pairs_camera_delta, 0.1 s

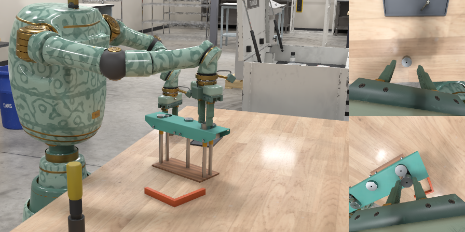R 99 15 1617, -1 96 26, 54 23 -81, 30. L -17 29 2120, -1 96 27, -57 21 -79, 56. Base. Camera 635, 1 -97 -26

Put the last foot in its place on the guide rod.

R: position x=+0 y=+1 z=-1 grip=-30 | base forward=+0 left=+0 turn_left=+0.0
